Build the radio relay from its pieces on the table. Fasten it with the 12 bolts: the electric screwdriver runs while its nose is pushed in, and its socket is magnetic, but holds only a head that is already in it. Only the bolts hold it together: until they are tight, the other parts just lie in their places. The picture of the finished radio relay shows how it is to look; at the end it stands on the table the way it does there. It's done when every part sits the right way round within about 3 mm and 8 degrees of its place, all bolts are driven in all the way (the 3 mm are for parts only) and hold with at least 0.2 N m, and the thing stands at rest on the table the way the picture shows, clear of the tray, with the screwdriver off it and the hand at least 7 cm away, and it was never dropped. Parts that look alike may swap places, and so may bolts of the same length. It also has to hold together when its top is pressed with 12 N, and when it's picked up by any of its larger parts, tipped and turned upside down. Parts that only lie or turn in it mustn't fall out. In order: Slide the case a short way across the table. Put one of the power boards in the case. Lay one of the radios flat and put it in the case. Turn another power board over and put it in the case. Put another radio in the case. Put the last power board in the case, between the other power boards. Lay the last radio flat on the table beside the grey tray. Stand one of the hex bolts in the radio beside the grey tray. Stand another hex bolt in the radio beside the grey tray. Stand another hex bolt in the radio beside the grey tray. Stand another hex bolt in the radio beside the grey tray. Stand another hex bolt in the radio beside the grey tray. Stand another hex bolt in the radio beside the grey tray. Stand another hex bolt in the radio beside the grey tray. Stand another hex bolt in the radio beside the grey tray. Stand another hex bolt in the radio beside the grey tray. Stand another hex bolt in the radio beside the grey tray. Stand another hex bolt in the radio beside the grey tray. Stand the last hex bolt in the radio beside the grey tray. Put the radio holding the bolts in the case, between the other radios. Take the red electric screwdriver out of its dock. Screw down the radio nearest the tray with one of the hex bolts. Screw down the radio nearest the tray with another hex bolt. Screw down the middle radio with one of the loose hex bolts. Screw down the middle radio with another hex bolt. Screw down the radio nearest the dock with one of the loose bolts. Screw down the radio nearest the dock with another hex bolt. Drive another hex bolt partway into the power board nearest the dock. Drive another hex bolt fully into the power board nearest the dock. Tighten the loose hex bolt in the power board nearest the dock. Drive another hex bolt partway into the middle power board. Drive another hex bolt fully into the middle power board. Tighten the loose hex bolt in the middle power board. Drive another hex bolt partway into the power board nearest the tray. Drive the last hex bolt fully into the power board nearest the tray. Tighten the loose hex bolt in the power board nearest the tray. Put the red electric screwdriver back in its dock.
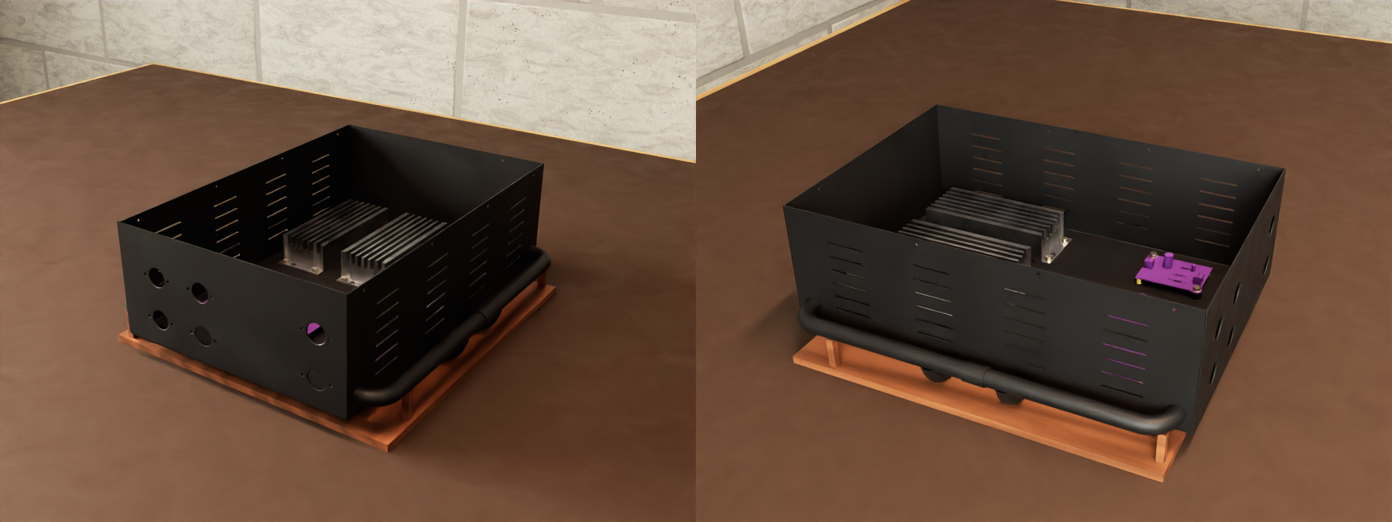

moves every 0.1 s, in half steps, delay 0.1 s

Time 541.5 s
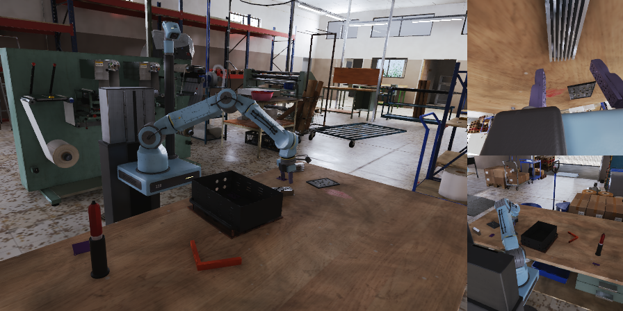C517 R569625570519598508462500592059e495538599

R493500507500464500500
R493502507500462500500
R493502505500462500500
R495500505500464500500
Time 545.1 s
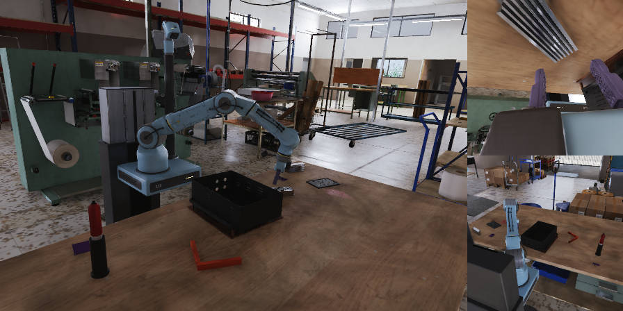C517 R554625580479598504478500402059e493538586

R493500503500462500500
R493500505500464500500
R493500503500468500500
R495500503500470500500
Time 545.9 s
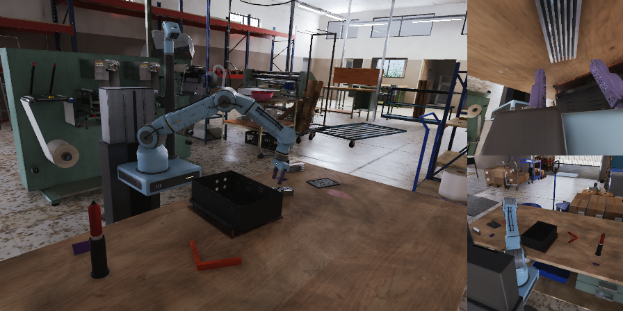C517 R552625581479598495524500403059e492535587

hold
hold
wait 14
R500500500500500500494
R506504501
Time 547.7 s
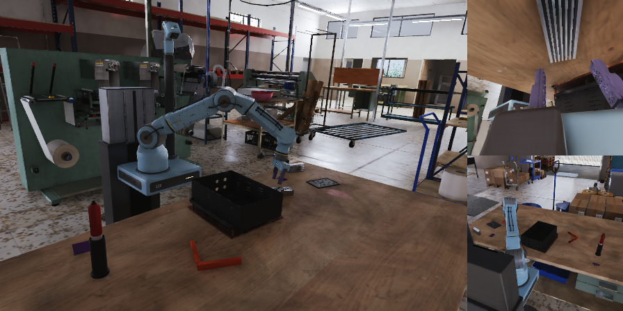C517 R552625581479598495526500403059e492535587

R514512503
R526526503500502498500
R536538503
R530542502
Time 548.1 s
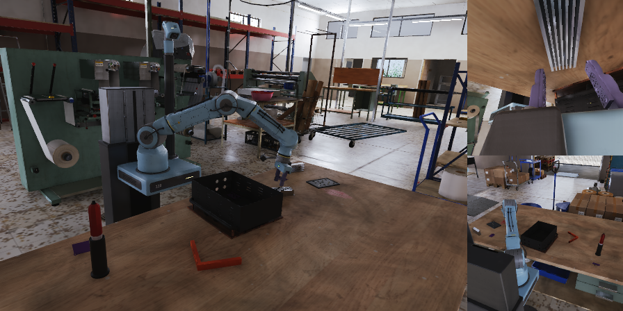C517 R556629581480598495525500403053e494539588

R514540501
R504528499
R502518498
R500510498
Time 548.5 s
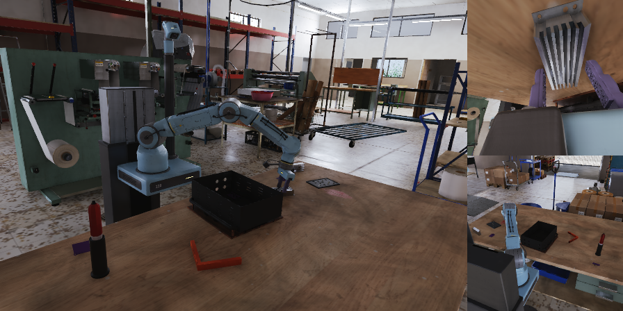C517 R559636581480598495525500403053e497547588

R498504500500500500489
hold
hold
hold
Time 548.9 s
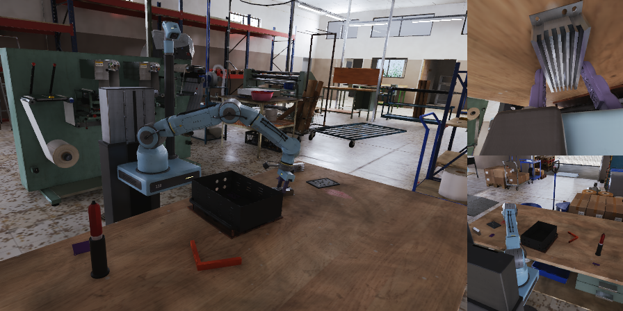C517 R559637581480598495525500403046e498548588

hold
R502500502500500500494
hold
R500500500
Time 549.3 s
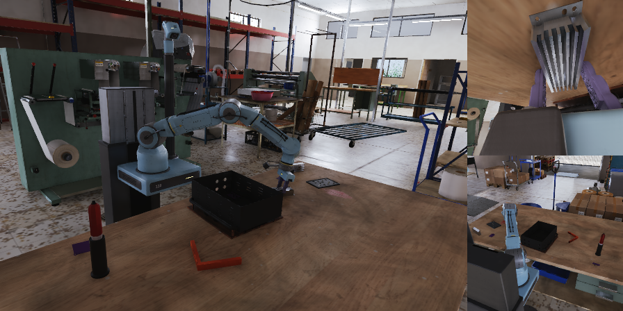C517 R559637581480598495525500403046e498548588

R500500500
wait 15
R502492500
R502484500
R500464500
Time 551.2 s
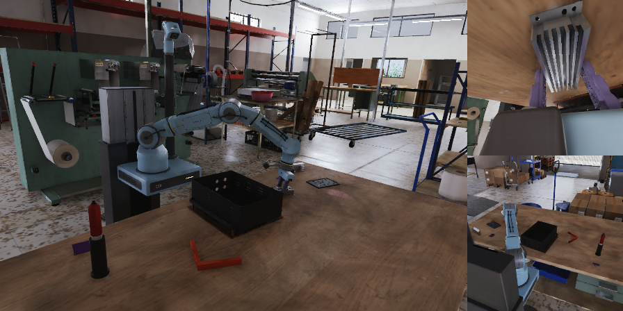C517 R559636581480598495525500403046e498548588

R500444500
R500428500
R500416500
R500410500
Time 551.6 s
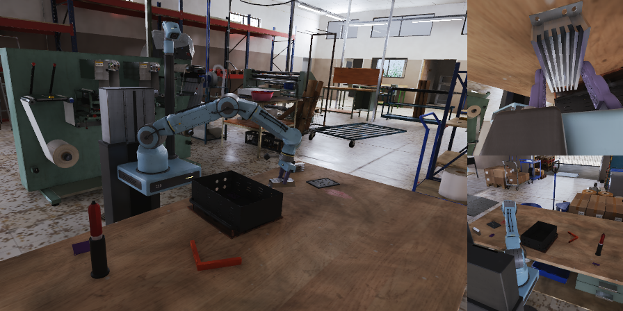C517 R559624581480598495525500403046e495542589

R500408500
R500416498
R500430498
R500452500
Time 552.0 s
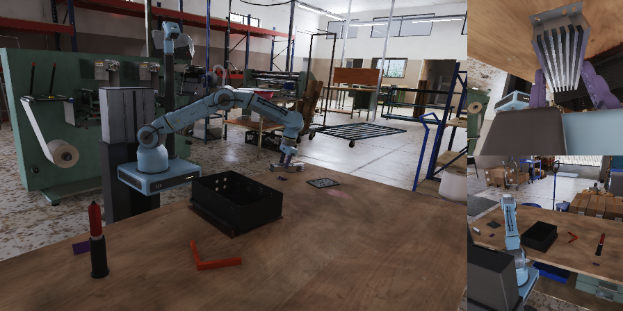C517 R559605581480598495525500403046e491534590

R498470502
R498484500
hold
hold
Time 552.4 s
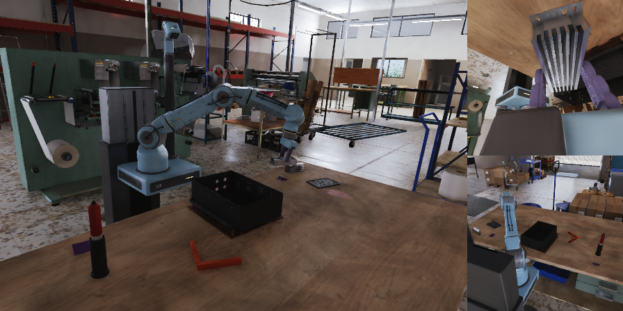C517 R559600581480598495525500403046e490531590

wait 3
B500497500
B500489500
B500477500
B500465500
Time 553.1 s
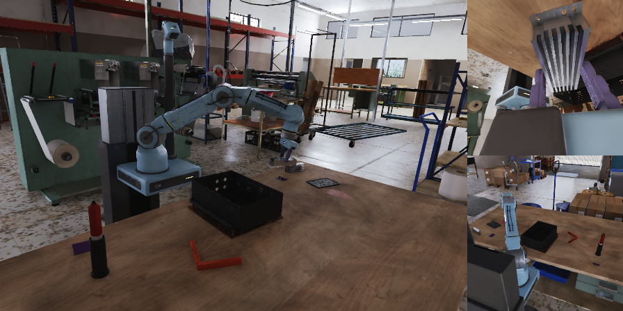C517 R558600580480598495525500403046e489531589

B500455500
B501447500
B501442500
B500439500
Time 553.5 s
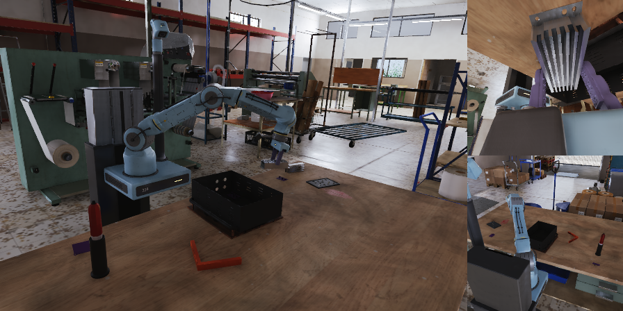C517 R545600567480598495525500403046e476531576

R500498502 B500438500
B500439500
B500445500
B501451500
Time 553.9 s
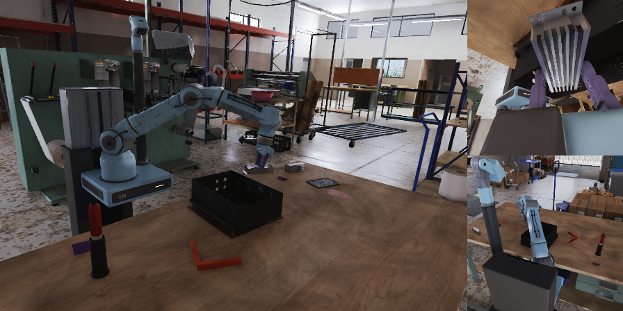C517 R526600547480598495525500403046e457531556

B501458500
B500469500
B500481500
B500493500
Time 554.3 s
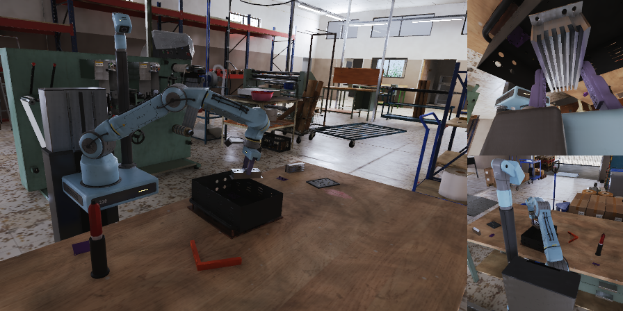C517 R513600533480598495525500403046e444531543

hold
hold
hold
hold
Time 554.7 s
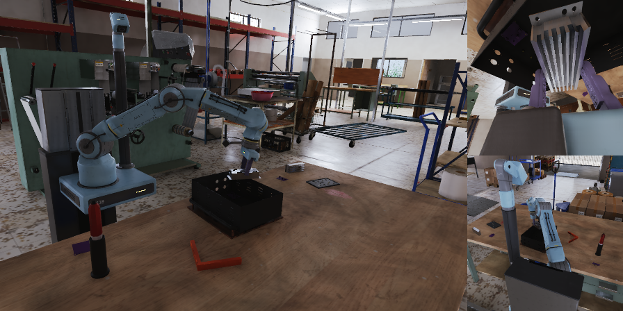C517 R512600533480598495525500403046e443531542

hold
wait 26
R500498500500498500500
R500498498498494500500
R501500494498486500500
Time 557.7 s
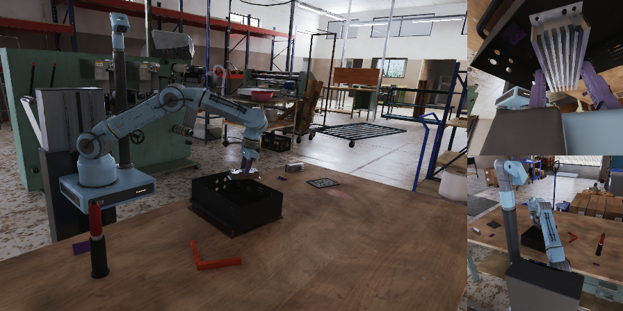C517 R512600532480598495526500403046e443531541

R504500491498478500500
R505500487496474499500
R507500487495468497500
R507500487495466497500
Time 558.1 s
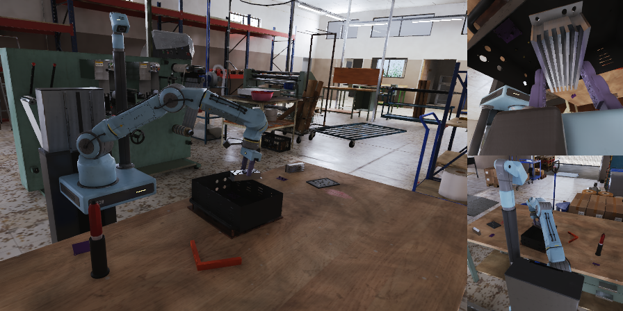C517 R513600530481598490540498408046e443531541

R507500485495466497500
R507500487496464497500
R507500487496464497500
R509500487496466497500
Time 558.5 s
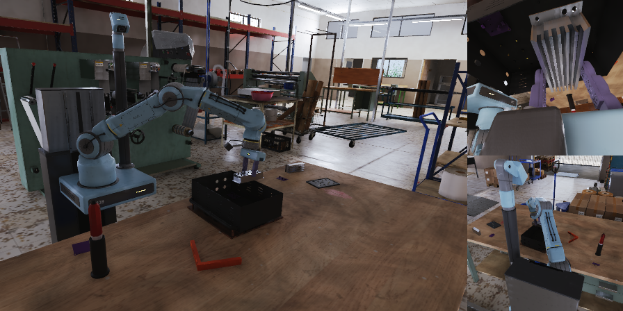C517 R514601527487598483563495422046e442530541

R509500487497466495500
R507498487497464495500
R507498487497466495500
R508500489497466495500
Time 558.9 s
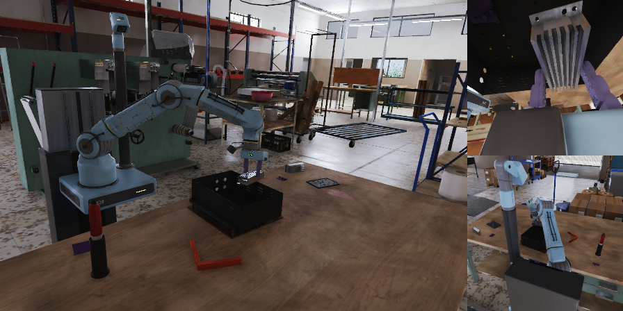C517 R516601524495597478581491442046e440528539

R508500489497464495500
R507500487497464495500
R509500487499466496500
R509498487499466496500
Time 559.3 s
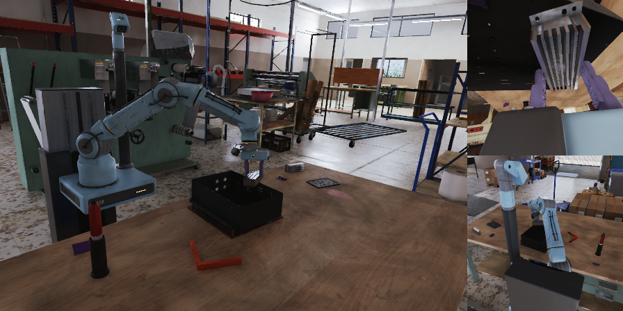C517 R518602522504597476593488466046e438526536

R507498487499466494500
R506500489499466494500
R506500489499466494500
R507500487499464496500
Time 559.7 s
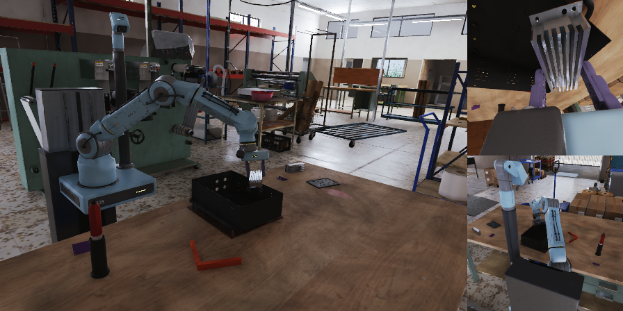C517 R520602519513597478598484491046e436524532

R507500487501464496500
R509500487501466494500
R508500489501466494500
R506500491501464494500
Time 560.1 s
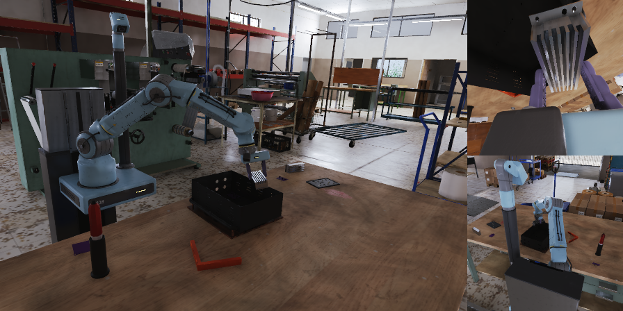C517 R521602516522596482597481518046e434524526

R506500489503466495500
R506500489503466495500
R506500491501466496500
R506518491501468496500
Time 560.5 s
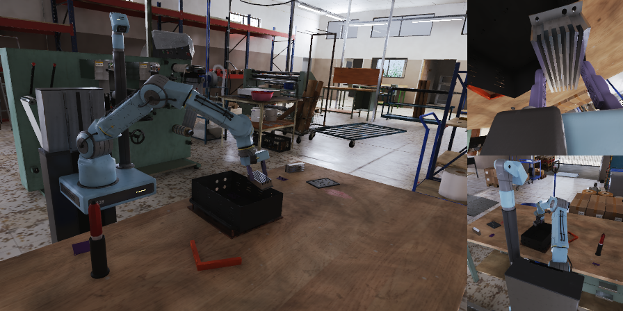C517 R523603514529595491587477543046e432525519

R506542491503470496500
R504568493503478496500
R502578500502490498500
R501576504
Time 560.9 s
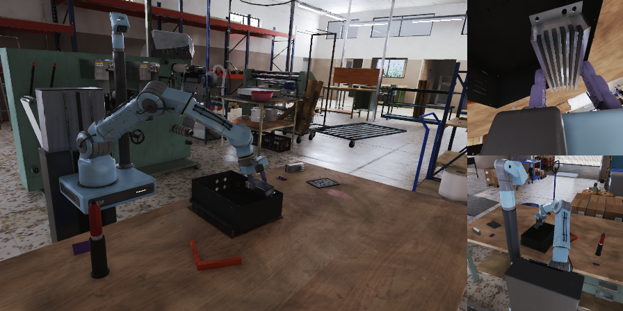C517 R524611513532595499576475560046e432531512

R501568504
R501548504
R502532502
R502518502
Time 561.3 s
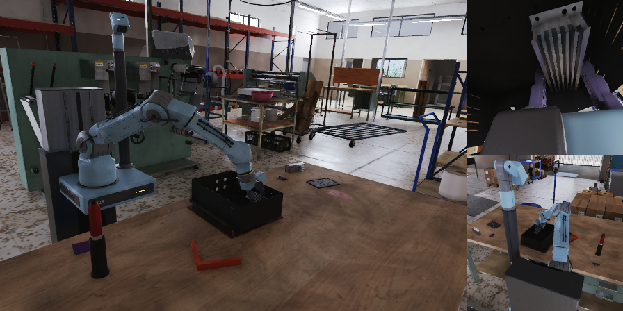C517 R524626513532595499575475561046e436538511

R500506500
R500498500
hold
hold
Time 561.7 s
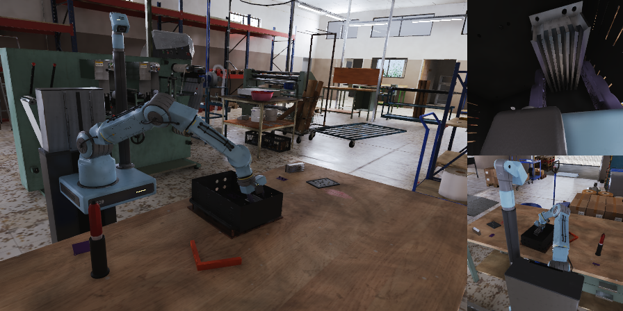C517 R525629513532595499575475561046e437540511

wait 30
R502504502
R505510505
R505512505
R504510503
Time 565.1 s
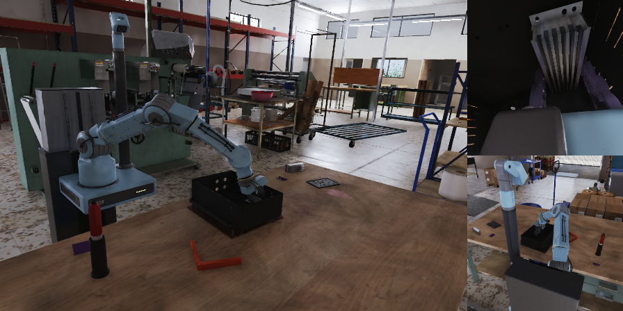C517 R525630514532595499575475561046e438541511

R500506500
R500504500
hold
R500500500
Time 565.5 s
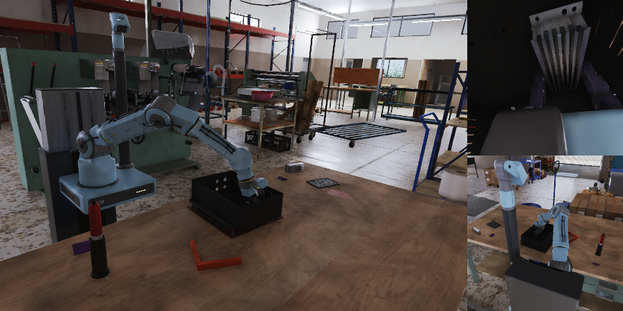C517 R526632514532595499575475561046e439542511

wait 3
R500500500500500500514
R500500500500500500506
hold
hold
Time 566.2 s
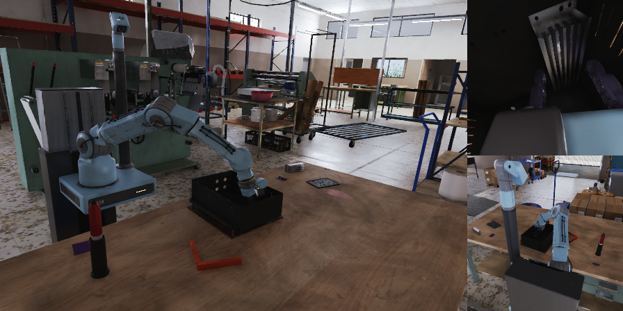C517 R526632514532595500575475561053e439542511

hold
hold
hold
R498496500
R494488499
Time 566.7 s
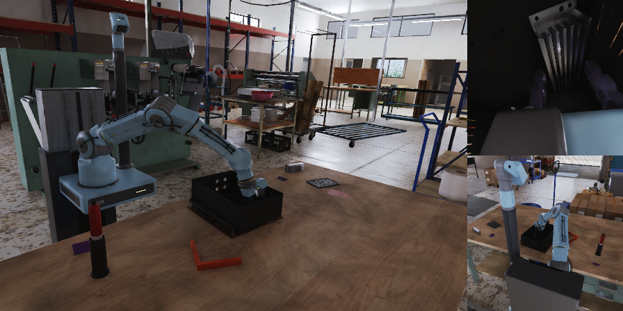C517 R526632514532595499575475561052e439542511

R488472500
R486460499
R488464500
R492476500
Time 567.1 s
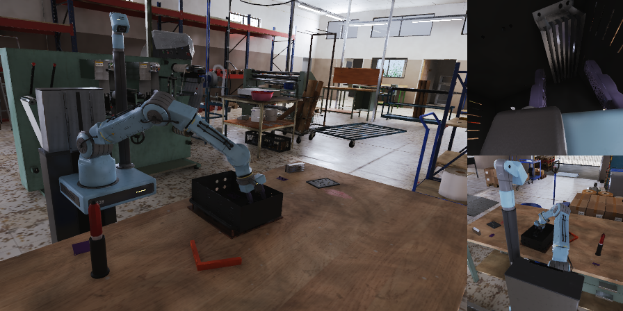C517 R523627514532595499575475561052e436538511

R496488499
hold
R500500500
hold
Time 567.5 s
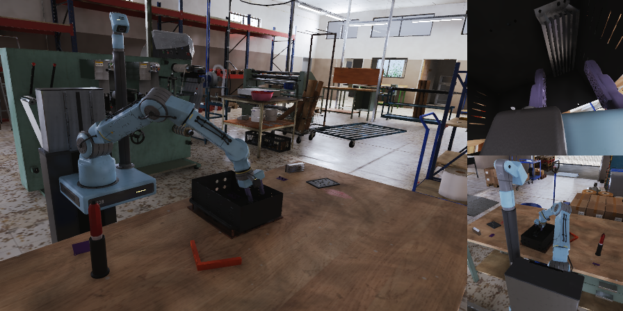C517 R522623514532595499575475561052e435535511

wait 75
R500496500
R500486500
R498470500
R498450500
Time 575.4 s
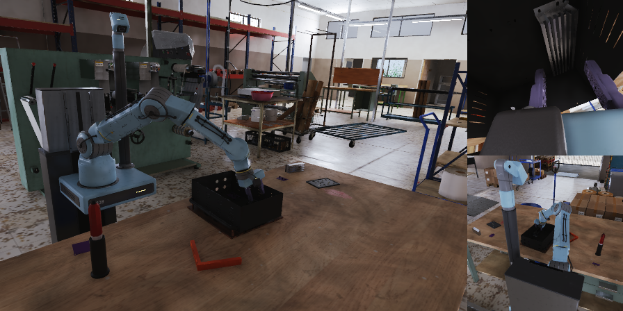C517 R522622514532595499575475561052e434534511

R498436502
R498430502
R500440500
R500458500
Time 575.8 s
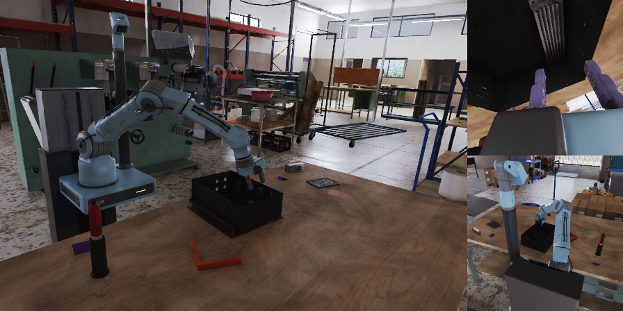C517 R522609514532595499575475561052e430528512

R502478500
R500492500
hold
R500500500
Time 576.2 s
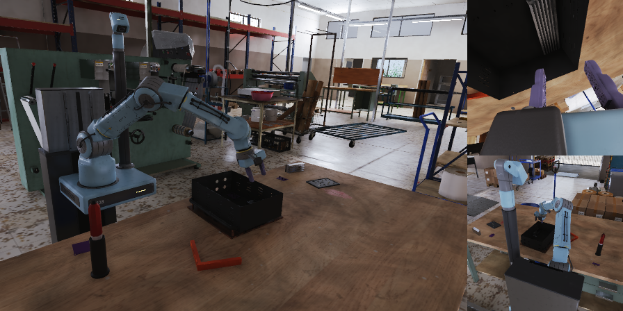C517 R522603514532595499575475561052e429526513

hold
hold
B500502500
B500509500
B500520500
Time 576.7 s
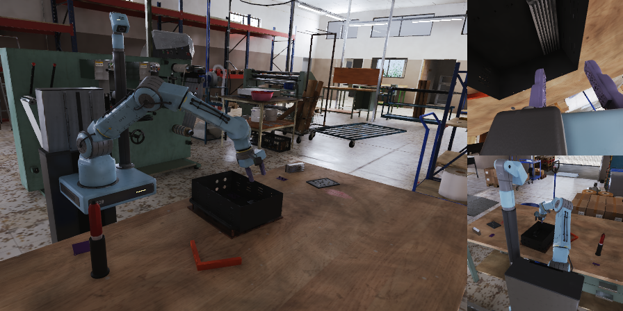C517 R522603514532595499575475561052e429526513

B499533500
B499544500
B500553500
B500559500
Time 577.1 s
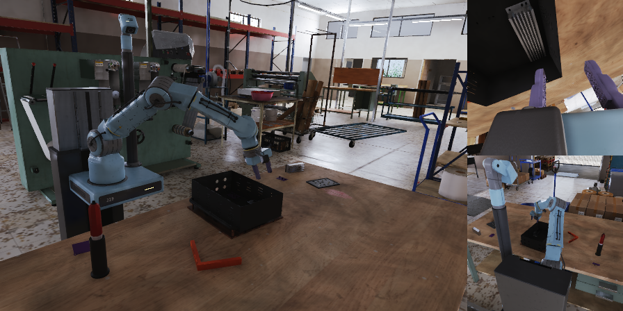C517 R531603524532595500575475561052e438526522

B500560500
B500559500
B499557500
B499550501
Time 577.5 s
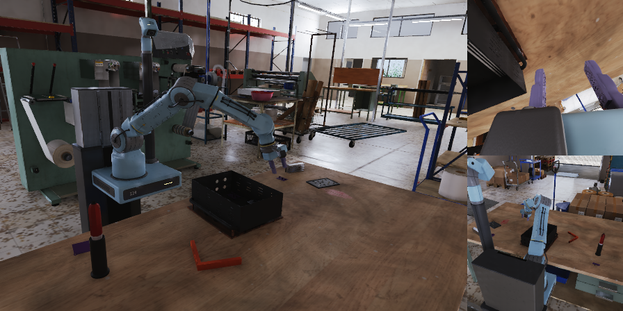C517 R549603543532595499575475561052e456526541

R498498498 B500542500
B500531500
B500518500
hold
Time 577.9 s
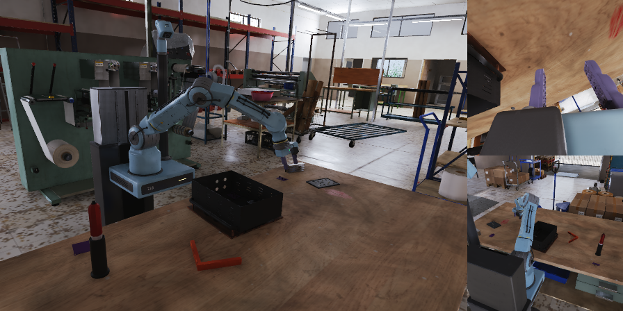C517 R563603557532595499575475561052e469526555

hold
hold
hold
hold
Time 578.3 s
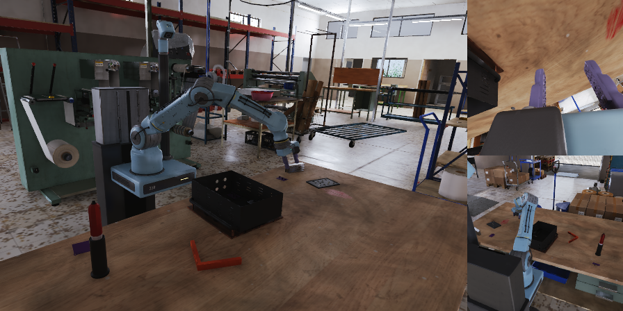C517 R563603557532595499575475561052e470526556

hold
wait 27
R498500500500500500515
R493500495500504500500
R484498489500510500500
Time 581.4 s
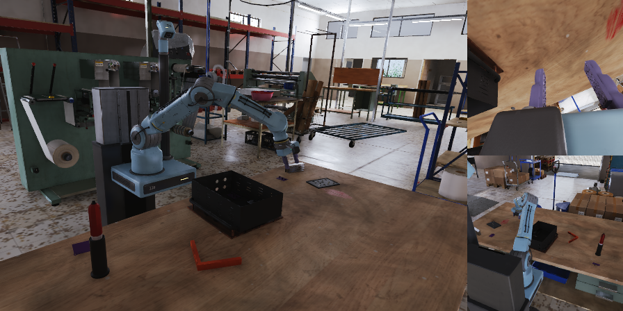C517 R563603557532595499575475561057e470526556

R467498479500518502500
R453500470500524502500
R442504464502530502500
R436504463501534504500
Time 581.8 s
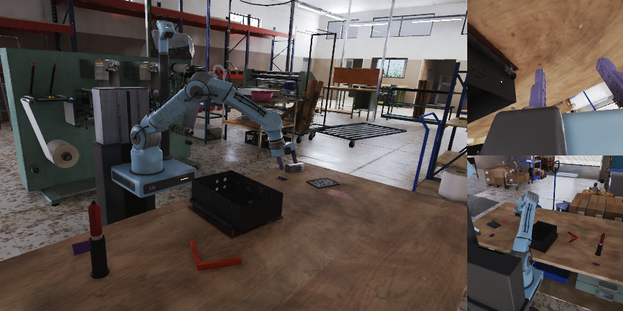C517 R555603552531595495584476548067e466521556

R433504460501536504500
R431506458502536502500
R431506458502534502500
R431502460501536504500
